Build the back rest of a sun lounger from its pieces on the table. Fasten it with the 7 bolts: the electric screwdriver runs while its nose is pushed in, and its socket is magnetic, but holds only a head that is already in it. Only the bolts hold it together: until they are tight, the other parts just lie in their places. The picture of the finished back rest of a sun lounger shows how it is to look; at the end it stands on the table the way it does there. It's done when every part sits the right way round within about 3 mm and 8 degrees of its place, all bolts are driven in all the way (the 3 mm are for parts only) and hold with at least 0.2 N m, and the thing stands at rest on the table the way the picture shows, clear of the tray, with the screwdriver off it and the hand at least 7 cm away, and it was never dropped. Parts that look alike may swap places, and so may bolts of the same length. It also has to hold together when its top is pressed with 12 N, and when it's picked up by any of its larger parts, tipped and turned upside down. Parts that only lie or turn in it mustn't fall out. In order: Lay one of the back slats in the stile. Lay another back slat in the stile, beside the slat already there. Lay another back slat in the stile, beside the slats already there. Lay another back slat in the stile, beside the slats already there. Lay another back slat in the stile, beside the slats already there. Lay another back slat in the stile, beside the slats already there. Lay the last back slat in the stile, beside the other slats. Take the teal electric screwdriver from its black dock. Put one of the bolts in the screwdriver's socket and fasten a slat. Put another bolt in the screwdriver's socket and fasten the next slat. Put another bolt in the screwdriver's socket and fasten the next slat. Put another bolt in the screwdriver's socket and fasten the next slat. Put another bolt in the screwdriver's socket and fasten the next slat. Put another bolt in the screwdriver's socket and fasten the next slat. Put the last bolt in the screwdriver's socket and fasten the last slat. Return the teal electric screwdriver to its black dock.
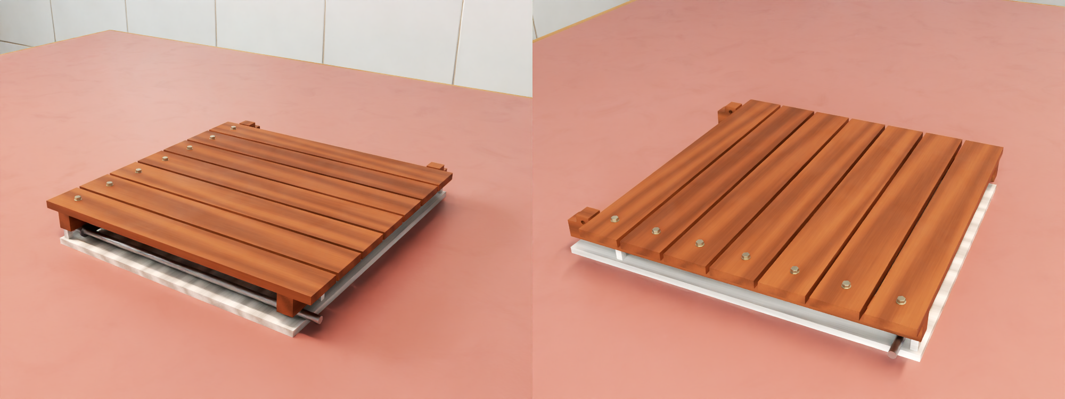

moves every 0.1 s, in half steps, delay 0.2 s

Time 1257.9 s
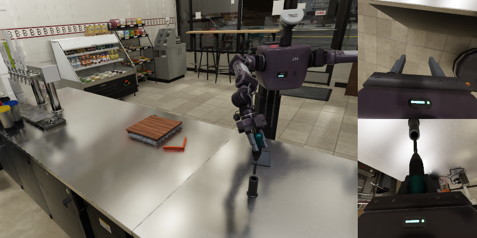C524 R572626444526582449589500546036e573562557 L766660517511594468417526549060e790570603

R502554506
R500554506
R500548506
R501542508
R502532506
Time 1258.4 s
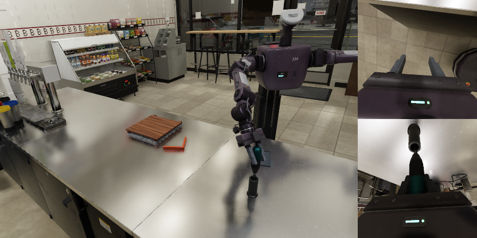C524 R572643444526582449589500546036e573571556 L766660517511594468417526549060e790570603

R500524506
R500514506
R500508506
R500502506
R500502506
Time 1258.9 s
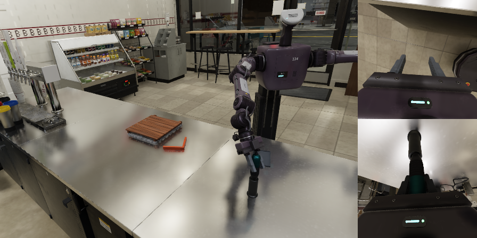C524 R572650444526582449589500546036e574576555 L766660517511594468417526549060e790570603

hold
R503498507
hold
hold
hold
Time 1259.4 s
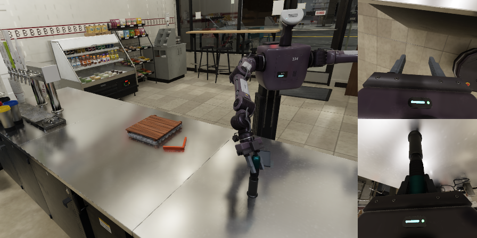C524 R572650444526582449589501546036e575576555 L766660517511594468417526549060e790570603

hold
hold
R503498507500500500534
hold
hold
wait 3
